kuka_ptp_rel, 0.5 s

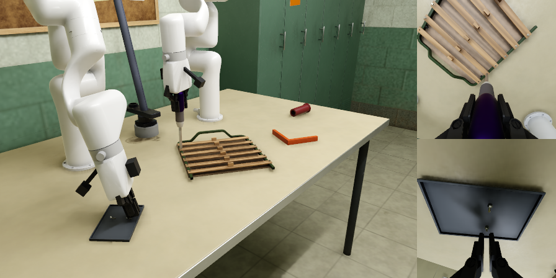R joints 0 9 -12 144 40 21 86, 475 -412 41, 21 16 -96, -71 71 -3, 8. L joints 76 -1 -15 123 -2 62 72, 276 -54 197, -1 6 -100, 17 -98 -6, 36. Camera 1127 -812 512, -64 68 -37, 73 68 -2

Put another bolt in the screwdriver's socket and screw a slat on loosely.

R: PTP_REL {A1 -0.49, A2 1.67, A3 1.06, A4 -0.27, A5 2.99, A6 -1.20, A7 -2.04}
R: GRIP(0.0)
L: PTP_REL {A1 -5.68, A2 26.32, A3 -4.22, A4 -32.51, A5 13.09, A6 25.79, A7 -13.16}
L: GRIP(0.0)
